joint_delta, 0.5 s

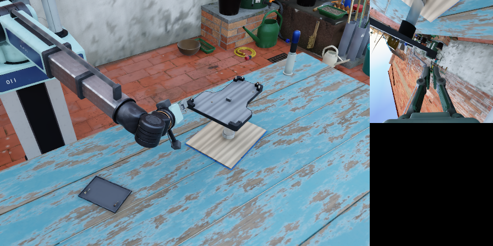R joints -15 82 136 136 70 -106 48, 628 369 232, -54 79 -29, -64 -61 -46, 6. Torso joints 665. Base. Camera 1346 -88 878, -64 42 -65, 55 84 0

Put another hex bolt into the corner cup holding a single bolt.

R469486513513599462709494 B500500500
